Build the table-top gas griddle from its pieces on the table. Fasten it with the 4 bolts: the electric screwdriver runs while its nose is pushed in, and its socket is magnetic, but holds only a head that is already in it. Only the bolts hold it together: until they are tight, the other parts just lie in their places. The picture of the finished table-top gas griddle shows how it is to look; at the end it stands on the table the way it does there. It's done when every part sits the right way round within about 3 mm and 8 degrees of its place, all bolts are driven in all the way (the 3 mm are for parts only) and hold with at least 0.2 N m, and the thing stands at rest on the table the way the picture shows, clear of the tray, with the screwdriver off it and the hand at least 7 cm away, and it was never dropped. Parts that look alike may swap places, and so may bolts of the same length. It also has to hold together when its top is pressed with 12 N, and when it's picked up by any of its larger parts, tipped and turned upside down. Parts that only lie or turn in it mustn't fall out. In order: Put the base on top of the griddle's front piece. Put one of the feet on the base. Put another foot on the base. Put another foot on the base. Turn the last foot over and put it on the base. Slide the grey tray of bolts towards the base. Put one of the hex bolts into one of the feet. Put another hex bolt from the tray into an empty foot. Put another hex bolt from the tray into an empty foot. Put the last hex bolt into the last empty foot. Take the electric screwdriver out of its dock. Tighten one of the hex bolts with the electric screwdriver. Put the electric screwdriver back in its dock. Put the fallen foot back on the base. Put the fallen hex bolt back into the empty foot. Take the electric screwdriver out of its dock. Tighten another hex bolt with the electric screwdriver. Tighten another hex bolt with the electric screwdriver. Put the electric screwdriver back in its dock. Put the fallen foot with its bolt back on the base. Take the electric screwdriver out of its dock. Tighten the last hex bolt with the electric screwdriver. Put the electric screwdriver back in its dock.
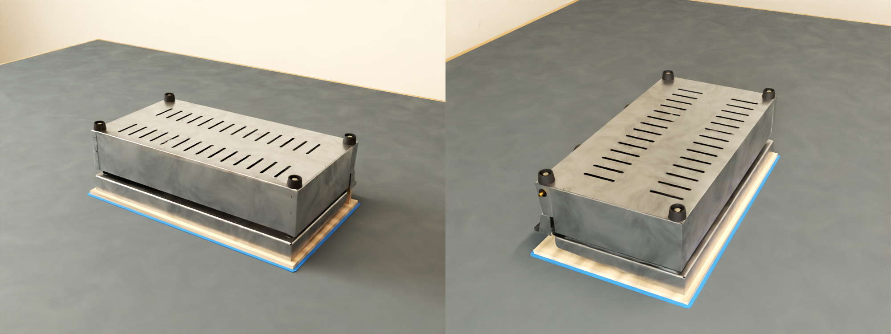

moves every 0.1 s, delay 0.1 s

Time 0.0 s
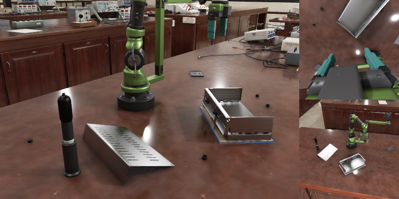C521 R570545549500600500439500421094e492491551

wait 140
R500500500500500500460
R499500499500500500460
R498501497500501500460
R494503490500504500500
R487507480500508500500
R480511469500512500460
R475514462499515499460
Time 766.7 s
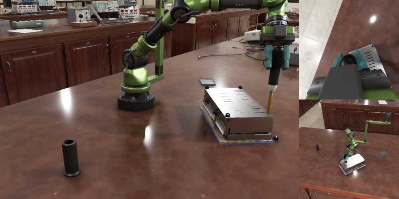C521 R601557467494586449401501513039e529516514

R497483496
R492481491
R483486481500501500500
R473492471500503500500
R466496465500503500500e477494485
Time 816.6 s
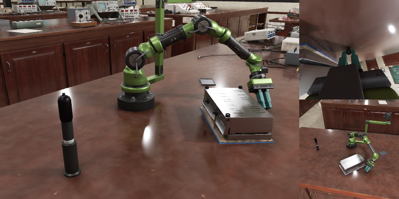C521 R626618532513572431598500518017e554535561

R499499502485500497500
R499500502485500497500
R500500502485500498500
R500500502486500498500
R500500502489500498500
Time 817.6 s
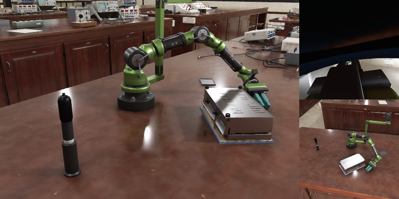C521 R625618533516541410598500518017e556546574

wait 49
R500501500
R500501500500500500509
hold
hold
hold
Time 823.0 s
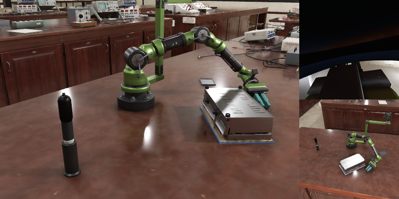C521 R625618533516541410598500518020e556546574

hold
hold
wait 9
R500500500501500500500
R500500499504500500500
R500500499509500501500
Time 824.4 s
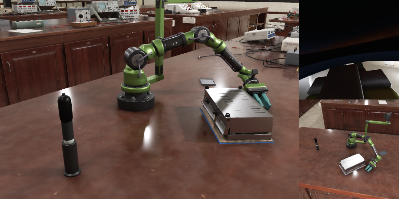C521 R625618533516543411598500518026e556545573

R500501498514500502500
R501501498517500503500
R501501498518500504500
R500501499519500504500
R500502498519500503500
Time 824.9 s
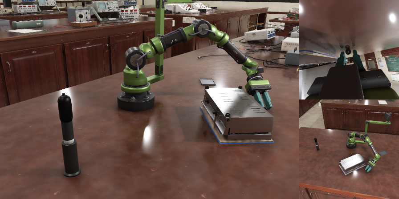C521 R626619532513568428598500518026e555536561

R500501498519500503500
R500501498519500503500
R501502499520500503500
R501502499520500504500
R500502499519500504500e498502468
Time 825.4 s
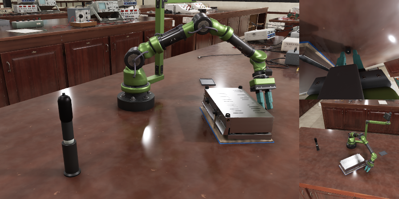C521 R626619532508590457598500518026e553532546

R500502499519500503500
R500503499519500503500
R500503499519500503500
R499503500519500504500
R500502500519500503500
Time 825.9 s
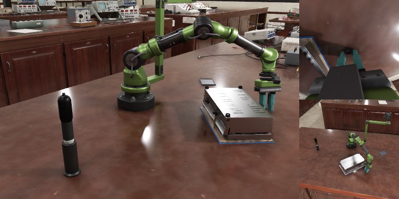C521 R626621531502599490598500518026e552535531

R500502500518500503500
R500502499514500503500
R500502500509500502500
R500501501505500501500
hold
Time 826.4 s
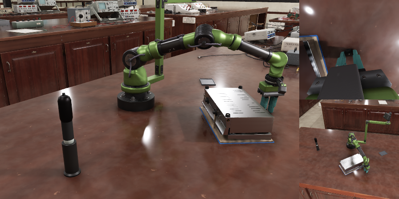C521 R626621531498599512598500518026e553542525

R500500499501500500500
R500500499501500500500
hold
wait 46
R500501501
hold
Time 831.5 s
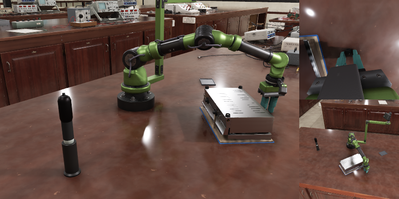C521 R626621531498599513598500518026e553542524

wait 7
R500500500500500500497
hold
hold
hold
R500500500500500500497
hold
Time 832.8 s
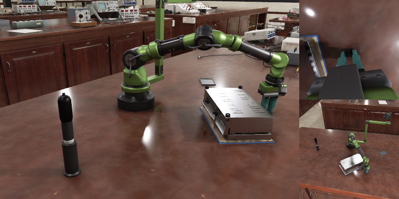C521 R626622531498599514598500518019e553542524

R500500500500500500497
hold
R500500500500500500497
hold
R500500500500500500497
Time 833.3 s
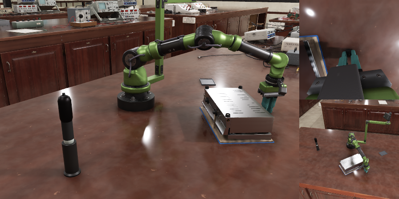C521 R626622531498599514598500518015e553542524

hold
hold
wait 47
R499498500499500500500
R499495500496501499500
R500492500493501499500
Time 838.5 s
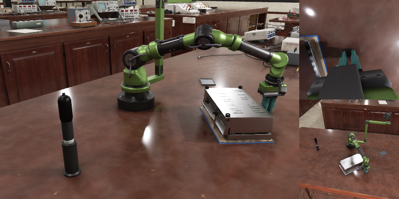C521 R626621531498599511598500518015e552541525

R500489499489502499500
R500486500485503498500
R500484500482504498500
R500484500482504498500
R499484499483505498500
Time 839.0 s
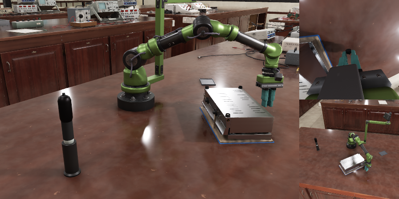C521 R626614531501599484599501512015e551532535

R498485498485506498500
R496486497490510499500
R493488495496513500500
R490491493502516501500
R489492492505517501500
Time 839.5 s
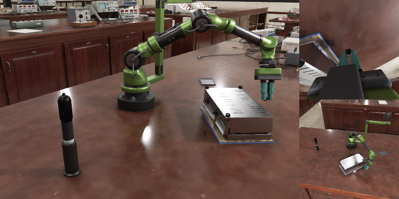C521 R623607529497596471600500492015e550528540

R490492492506518501500
R490492492506518501500
R490493493506518501500
R490493493506518501500
R491493494506519502500
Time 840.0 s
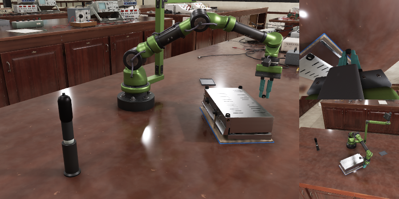C521 R617603525488598484592504460015e549527536

R491493494505519502500
R491494495505518502500
R491493495505518502500
R492493495505518502500
R493493496506518502500
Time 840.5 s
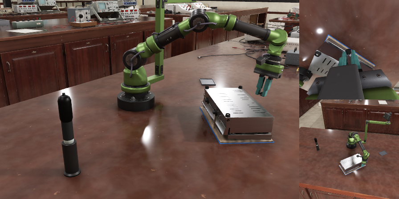C521 R613599522482598499572512432015e547527532

R493493496506518502500
R493494496505518503500
R493493496505518503500
R494494496506518503500
R495493496506518503500
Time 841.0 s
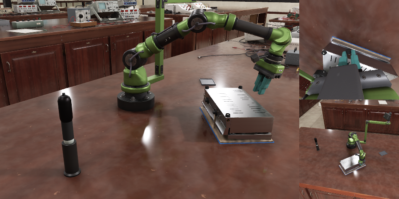C521 R609595520480597515545523414015e546527527

R495494497505518504500
R496494497505518504500
R496494496506518503500
R496494496506517504500
R497494496506517504500
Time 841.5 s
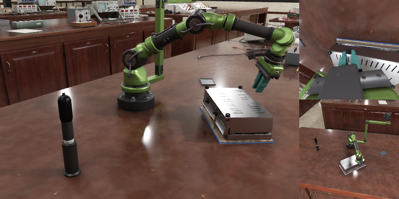C521 R607592518481593532513535407015e544528522

R498494497506517504500
R497493496506518504500
R498494496507518505500
R499494495507517505500
R499495495507517505500
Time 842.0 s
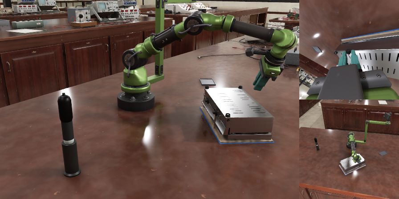C521 R606589516486587548480545413015e543529518

R499495495507517505500
R500495495507517505500
R500495494507516505500
R500495494508516505500
R501495493508516506500
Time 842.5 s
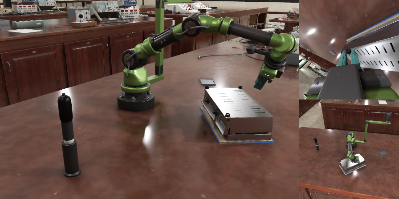C521 R606586513496578562451552430015e540529513

R501495493508516506500
R501496492508516506500
R501496491509516506500
R501496491509516506500
R501496490509516505500
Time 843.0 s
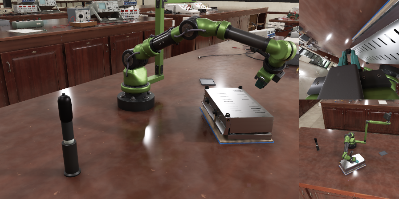C521 R606583509507568573428554457015e538531508

R502496489509516505500
R502496488510515506500
R501497488511514506500
R501497487511515506500
R501497486511515506500
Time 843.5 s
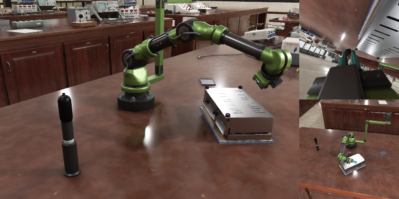C521 R607581502522555581414550490015e535533503

R501498485511514506500
R501498484512514505500
R501498483512514505500
R500499483512513505500
R499500482513513505500
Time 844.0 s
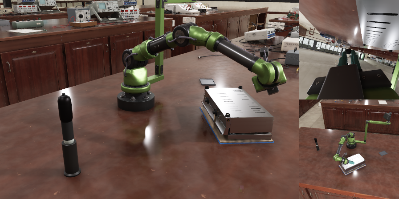C521 R608580494539540583411540522015e532537498

R499500481513513505500
R498500480513512505500
R497501479514512504500
R496502478515512504500
R496503477515512504500
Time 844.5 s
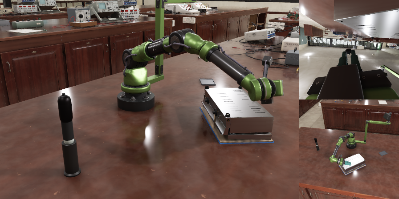C521 R606581483555523581416522550015e528541493

R495502476515511504500
R494503476515510503500
R494506478513509502500
R495510482511508502500
R497513489507505501500
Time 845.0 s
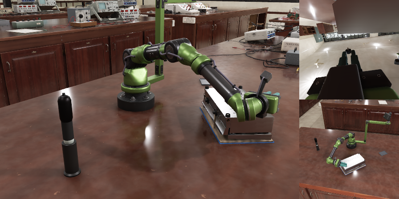C521 R604584471568507573426503567015e524549488

R498513494504502501497
R500508498501501500500
R500503500
hold
R500500500
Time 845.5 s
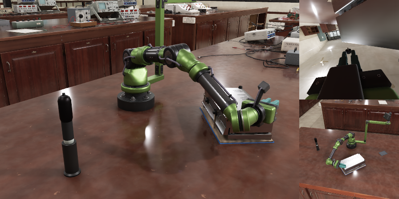C521 R603587469569505572428500569015e524551486

hold
hold
hold
hold
hold
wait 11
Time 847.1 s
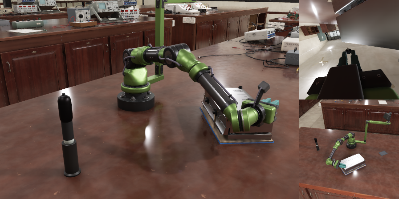C521 R603587470569505572428500569015e524552486

hold
hold
hold
hold
hold
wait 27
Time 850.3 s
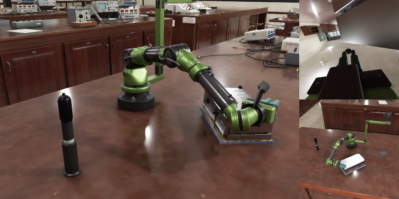C521 R603587470569505572428500569015e524552486

hold
hold
hold
hold
hold
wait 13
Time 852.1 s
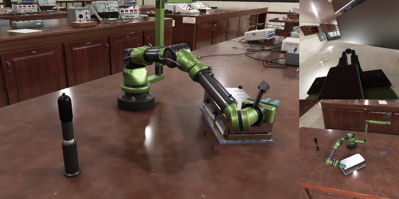C521 R603587470569505572428500569015e524552486

hold
hold
hold
hold
hold
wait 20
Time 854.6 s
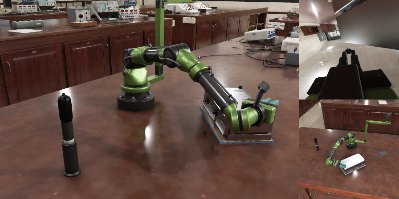C521 R603587470569505572428500569015e524552486

hold
hold
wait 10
R500501500
hold
R500504500
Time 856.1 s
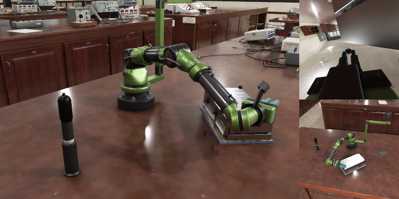C521 R603588470569505572428500569015e524552486

R500506500
R500508500
R500508500
R500506500
R500503500
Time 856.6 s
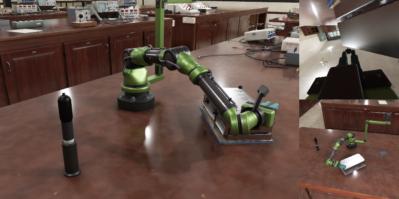C521 R603591469569505572428500569015e524554486

R500502500
hold
hold
hold
hold
hold
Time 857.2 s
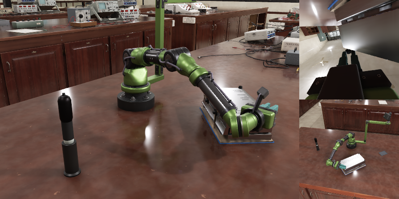C521 R603592469569505572428500569015e524555486

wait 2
R500500501
R500501501
hold
R500502501
hold
R501502500
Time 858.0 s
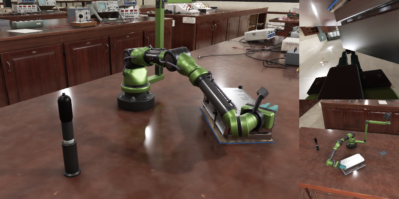C521 R603592470569505572428500569015e524554486

hold
R500502500
hold
R500502500
R500502500
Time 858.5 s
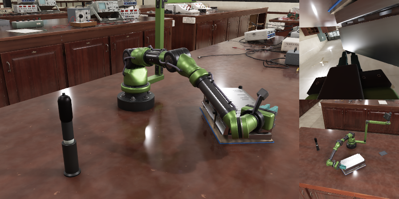C521 R603593470569505572428500569015e524555486

hold
R500501500
hold
R500501500
hold
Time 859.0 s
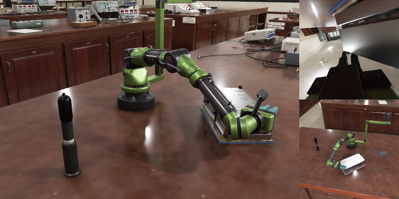C521 R603594470569505572428500569015e524556486

hold
hold
hold
hold
hold
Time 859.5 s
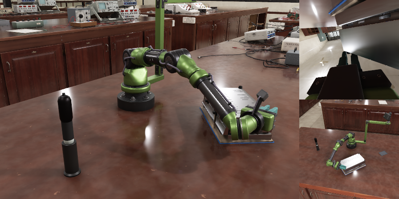C521 R603594470569505572428500569015e524556486

hold
hold
hold
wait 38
R500501500
hold
